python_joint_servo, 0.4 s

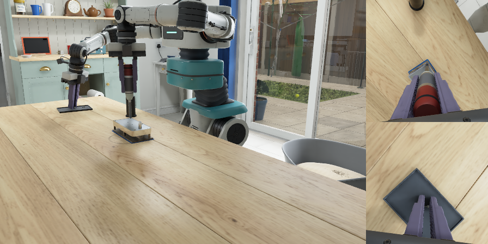R joints 84 43 -99 90 -108 79 -80, 537 -283 777, 14 -17 -97, -77 -64 0, 12. L joints 97 44 -90 116 -83 92 -37, 395 163 911, -1 0 -100, -95 32 1, 31. Torso joints 304. Base. Camera 763 1348 1112, -43 -87 -26, -90 44 0
right.servo_j([1.459, 0.755, -1.722, 1.570, -1.885, 1.382, -1.389])
right.gripper.move(0.012)
left.servo_j([1.695, 0.766, -1.578, 2.024, -1.454, 1.604, -0.647])
left.gripper.move(0.031)
torso.move(0.304)
base.move(0.000, 0.000, 0.000)

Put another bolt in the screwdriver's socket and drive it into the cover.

right.servo_j([1.459, 0.755, -1.724, 1.577, -1.895, 1.381, -1.378])
right.gripper.move(0.017)
left.servo_j([1.688, 0.770, -1.582, 2.026, -1.461, 1.595, -0.650])
left.gripper.move(0.000)
